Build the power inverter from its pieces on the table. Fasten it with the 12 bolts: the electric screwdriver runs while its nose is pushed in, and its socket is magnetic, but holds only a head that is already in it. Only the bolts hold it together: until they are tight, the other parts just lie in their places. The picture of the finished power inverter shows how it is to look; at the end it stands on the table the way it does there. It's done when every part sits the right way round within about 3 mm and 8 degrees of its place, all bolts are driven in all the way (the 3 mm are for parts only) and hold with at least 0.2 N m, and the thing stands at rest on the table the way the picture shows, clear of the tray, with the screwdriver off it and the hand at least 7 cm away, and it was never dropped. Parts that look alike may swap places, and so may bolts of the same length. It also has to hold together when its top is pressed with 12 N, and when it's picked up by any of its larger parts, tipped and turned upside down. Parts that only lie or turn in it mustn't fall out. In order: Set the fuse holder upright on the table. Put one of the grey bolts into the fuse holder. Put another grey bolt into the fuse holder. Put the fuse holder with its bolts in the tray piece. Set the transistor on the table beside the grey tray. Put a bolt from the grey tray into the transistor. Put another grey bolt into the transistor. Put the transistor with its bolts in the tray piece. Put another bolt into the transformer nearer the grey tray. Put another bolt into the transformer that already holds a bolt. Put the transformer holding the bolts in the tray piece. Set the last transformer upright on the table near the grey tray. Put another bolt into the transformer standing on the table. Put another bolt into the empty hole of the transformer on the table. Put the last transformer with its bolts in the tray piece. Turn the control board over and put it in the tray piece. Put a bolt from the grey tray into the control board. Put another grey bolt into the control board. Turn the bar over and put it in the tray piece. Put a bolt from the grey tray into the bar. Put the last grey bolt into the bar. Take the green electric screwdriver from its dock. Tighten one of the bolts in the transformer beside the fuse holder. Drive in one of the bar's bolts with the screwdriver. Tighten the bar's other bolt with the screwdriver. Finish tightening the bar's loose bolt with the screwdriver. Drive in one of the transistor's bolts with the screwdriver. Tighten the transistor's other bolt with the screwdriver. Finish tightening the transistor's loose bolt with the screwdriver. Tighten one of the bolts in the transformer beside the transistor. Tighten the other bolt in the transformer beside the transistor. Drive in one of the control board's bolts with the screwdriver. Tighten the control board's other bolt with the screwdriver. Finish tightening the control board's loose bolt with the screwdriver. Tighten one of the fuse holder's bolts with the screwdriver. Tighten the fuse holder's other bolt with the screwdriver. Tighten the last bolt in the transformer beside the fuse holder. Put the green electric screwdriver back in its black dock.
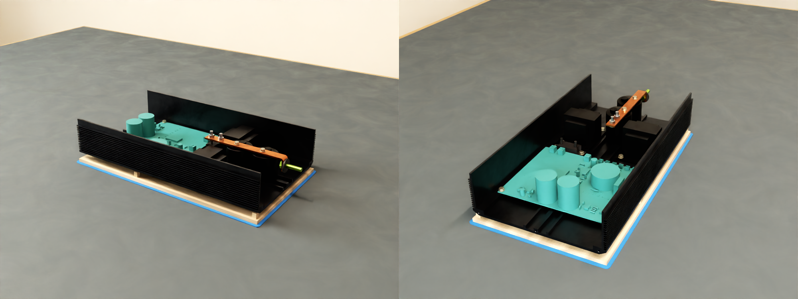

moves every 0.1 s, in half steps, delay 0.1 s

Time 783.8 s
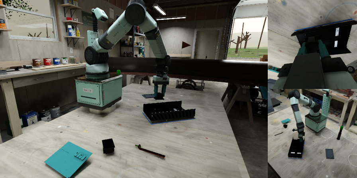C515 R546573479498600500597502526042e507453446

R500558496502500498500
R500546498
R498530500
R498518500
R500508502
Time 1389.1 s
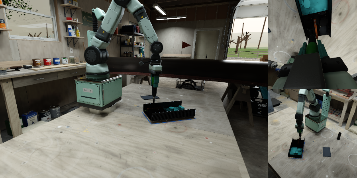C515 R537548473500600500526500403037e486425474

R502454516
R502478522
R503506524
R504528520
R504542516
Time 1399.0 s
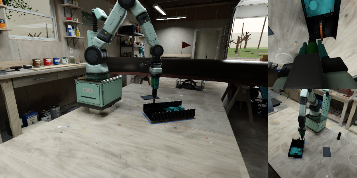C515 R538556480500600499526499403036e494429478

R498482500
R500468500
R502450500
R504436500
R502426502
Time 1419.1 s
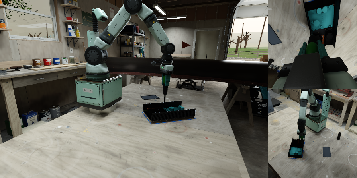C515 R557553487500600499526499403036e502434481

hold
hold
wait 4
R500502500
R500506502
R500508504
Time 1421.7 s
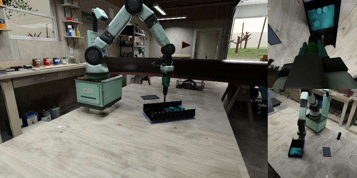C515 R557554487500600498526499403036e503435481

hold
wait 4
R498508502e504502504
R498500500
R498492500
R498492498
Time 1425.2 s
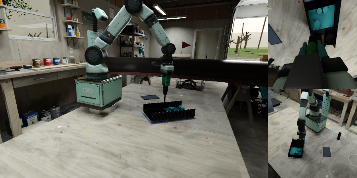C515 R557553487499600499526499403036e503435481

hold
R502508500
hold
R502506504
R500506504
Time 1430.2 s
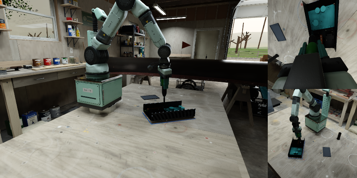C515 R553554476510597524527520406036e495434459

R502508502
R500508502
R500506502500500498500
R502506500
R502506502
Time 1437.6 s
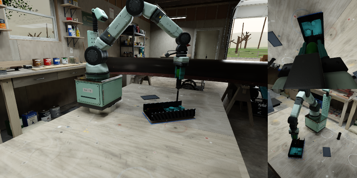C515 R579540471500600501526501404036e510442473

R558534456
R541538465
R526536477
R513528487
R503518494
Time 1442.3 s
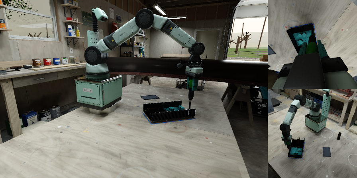C515 R591553461500600501526501404036e519456469

hold
hold
hold
hold
hold
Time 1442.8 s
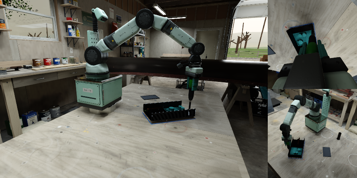C515 R591553461500600500526500404036e520456469

hold
hold
hold
R498506498
R498508498
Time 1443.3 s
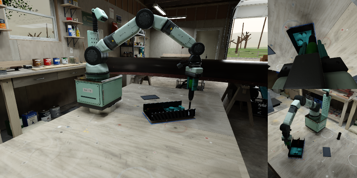C515 R591553461500600500526500404036e519456469

R498508498
R498508498
R498510498
hold
R500510500
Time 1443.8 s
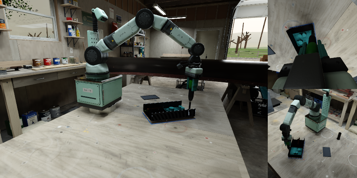C515 R591554461501600501526501404036e519456468

hold
R498510500
R498512498
hold
hold
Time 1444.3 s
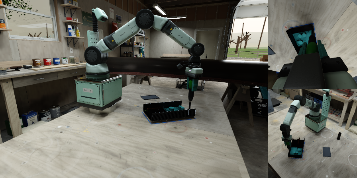C515 R591554461501600501526501404036e520456468

hold
hold
R498510500
hold
R498512500
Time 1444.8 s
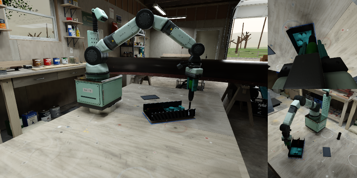C515 R591554461501600501526501404036e520456468

hold
hold
hold
hold
hold
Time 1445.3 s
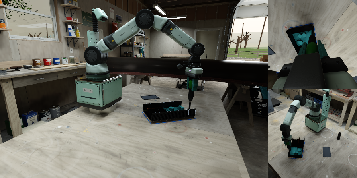C515 R591554461501600501526501404036e520456468

hold
hold
hold
R498508500
R500498500
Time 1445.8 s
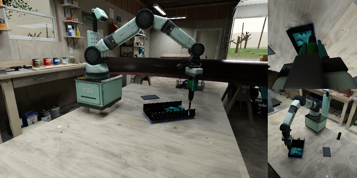C515 R591554461501600501526501404036e520456468

R500492502
hold
hold
R498500500
hold
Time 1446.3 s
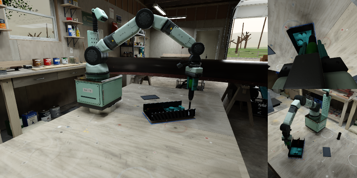C515 R591553461500600500526500404036e519455469

hold
hold
R500500498
hold
R500500498
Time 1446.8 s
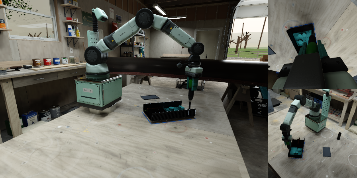C515 R591553461501600501526500404036e519455469

R502500500
hold
R502500502
hold
R500500500
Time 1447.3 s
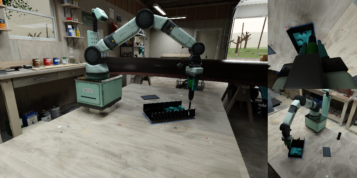C515 R591553461500600500526500404036e520456469

hold
hold
hold
hold
hold
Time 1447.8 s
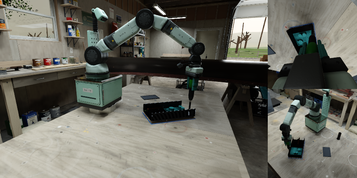C515 R591553461500600500526500404036e520456469

hold
hold
R498504500
R498506500
R498508498
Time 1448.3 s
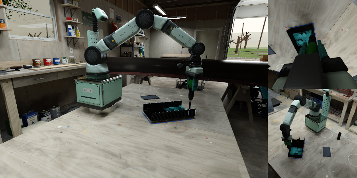C515 R591553461500600500526500404036e519456469

hold
hold
R498508500
R500508500
R500508500
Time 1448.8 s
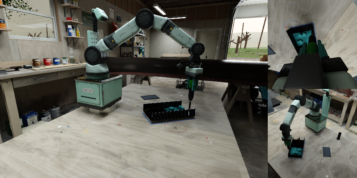C515 R591553461501600501526501404036e520456469

R500508500
hold
R498508502
hold
R496510500
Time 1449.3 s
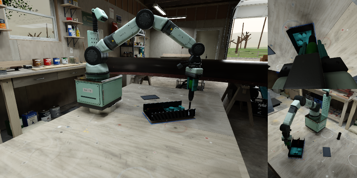C515 R591554461500600500526500404036e520456469

hold
R498508498
R498508498
hold
R500510498
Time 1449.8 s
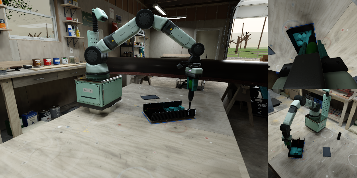C515 R591554461501600501526501404036e519456468

hold
R500508500
hold
R500510502
R498510502
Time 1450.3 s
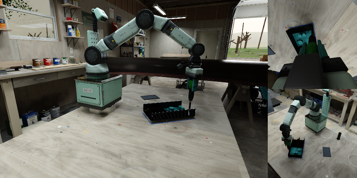C515 R591554461500600500526500404036e520456469

hold
hold
R498508500
hold
R500508500
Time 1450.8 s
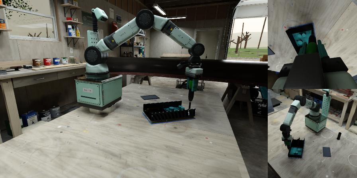C515 R591554461500600500526500404036e520456469

hold
hold
hold
R500508502
R500510502
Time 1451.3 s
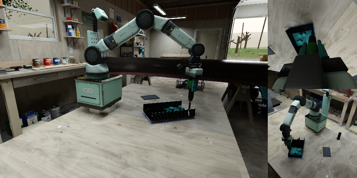C515 R591554461500600500526500404036e520457469

hold
R500510500
hold
R500512502
hold
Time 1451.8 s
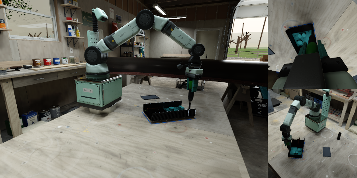C515 R591554461500600500526500404036e520457469

hold
hold
hold
hold
hold
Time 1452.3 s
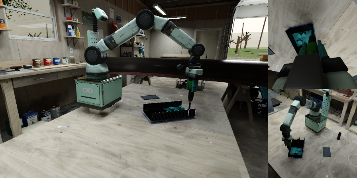C515 R591555461500600500526500404036e520457469

hold
hold
hold
R500512500
hold
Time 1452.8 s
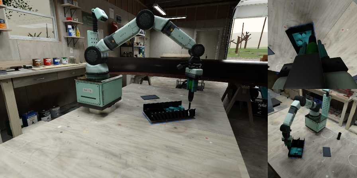C515 R591555461500600500526500404036e520457469

hold
hold
hold
hold
hold
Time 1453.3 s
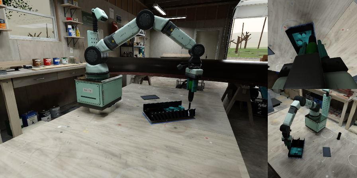C515 R591555461500600500526500404036e520457469

R500512502
hold
hold
hold
hold
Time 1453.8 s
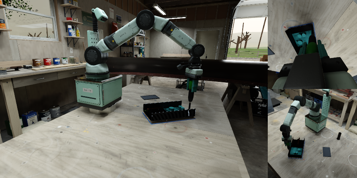C515 R591555461500600500526500404036e520457469

hold
hold
hold
hold
hold
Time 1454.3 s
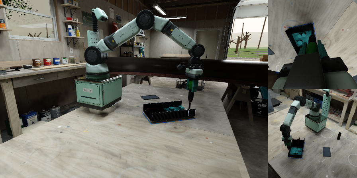C515 R591555461500600500526500404036e520457469

hold
hold
hold
hold
hold
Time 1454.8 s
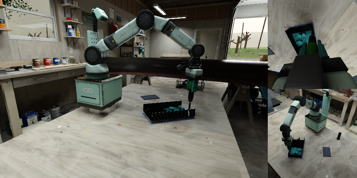C515 R591555461500600500526500404036e520457469

hold
hold
hold
hold
hold
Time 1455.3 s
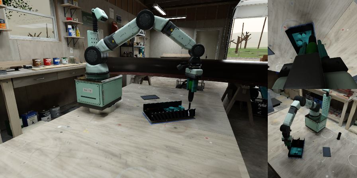C515 R591555461500600500526500404036e520457469

hold
R500508502
R500502502
R500488502
R500472502
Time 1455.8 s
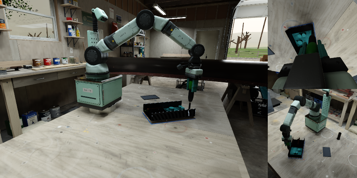C515 R591554461500600500526500404036e520456469

R496456504
R489442507
R476444519
R463454530
R450470542
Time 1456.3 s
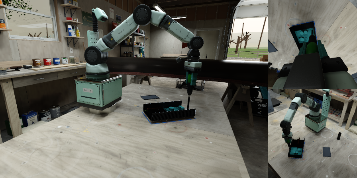C515 R587543464500600500526500404036e513446471

R435484549
R426492556
R422496561
R428504558
R437514551
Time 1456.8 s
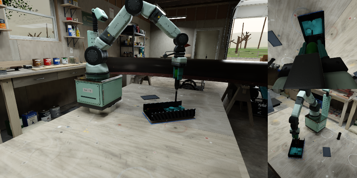C515 R568540479501600500526500403036e501433479

R450524540
R463532530
R476536519
R489534507
R496526502
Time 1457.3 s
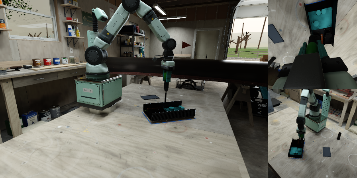C515 R558548487500600500526500403036e500433482

R500514500
R500504500
R500500500
hold
hold
hold
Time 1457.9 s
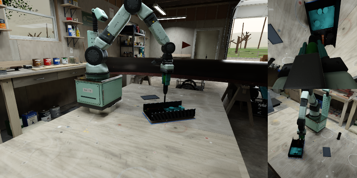C515 R558552487500600500526500403036e502434482

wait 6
R500500500
R500504500
R500508498
R500508498
R500508500
R498510500
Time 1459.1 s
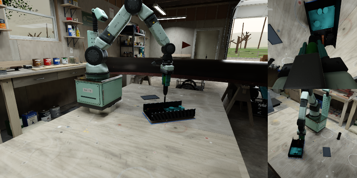C515 R558553487500600500526500403036e503435482

hold
R500506500
hold
hold
R500506502
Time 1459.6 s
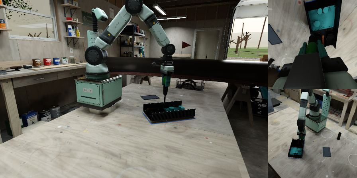C515 R558554487500600500526500404036e503435482

hold
R498506502
R498506500
R498506500
hold
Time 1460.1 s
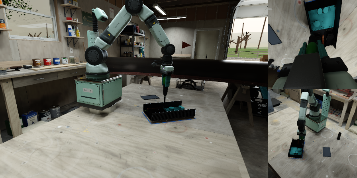C515 R557554487500600500526500404036e503435482

R500506498
R500508498
hold
hold
hold
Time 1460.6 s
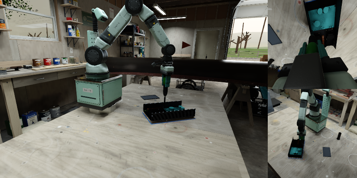C515 R557555487500600500526500404036e503435482

hold
hold
hold
hold
R500506500
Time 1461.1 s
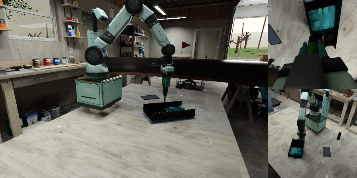C515 R557555487500600500526500404036e503435482

R500508500
R500510500
R500512500
hold
R498512500
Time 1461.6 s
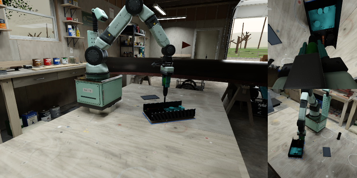C515 R558555487500600500526500404036e504436482

hold
R498514500
hold
hold
hold
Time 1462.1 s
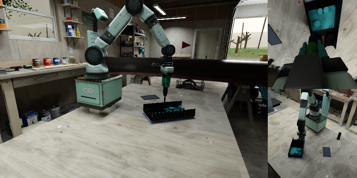C515 R558555487500600500526500404036e504436482

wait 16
R500512500
R500508500
R500502500
R498494500
R498484500
R500476498
R499466494
R497466490
